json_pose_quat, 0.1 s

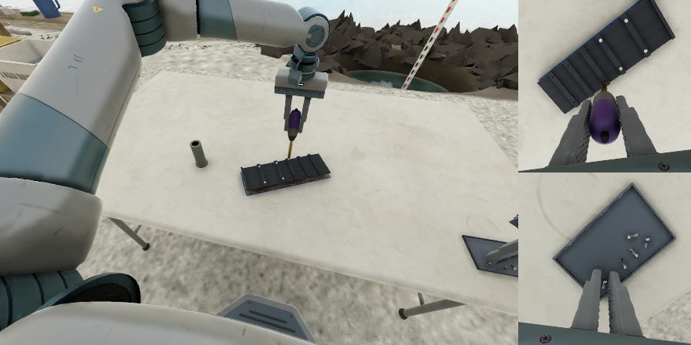R 434 -550 790, -1 0 -100, -74 -67 0, 11. L 653 36 945, 2 0 -100, -1 100 0, 33. Base. Head 14 50. Camera 130 16 1335, 62 16 -77, 24 -97 0
{"right": {"position": [0.434, -0.550, 0.790], "rotation": [0.000, -0.914, 0.405, 0.004], "gripper": 0.011}, "left": {"position": [0.653, 0.036, 0.945], "rotation": [0.011, -0.007, 1.000, -0.001], "gripper": 0.033}, "base": [0.000, 0.000, 0.000], "head": [0.245, 0.873]}

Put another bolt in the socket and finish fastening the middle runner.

{"right": {"position": [0.434, -0.550, 0.783], "rotation": [0.000, -0.913, 0.407, 0.004]}, "left": {"position": [0.653, 0.036, 0.942], "rotation": [0.010, -0.006, 1.000, -0.001], "gripper": 0.000}, "head": [0.242, 0.874]}
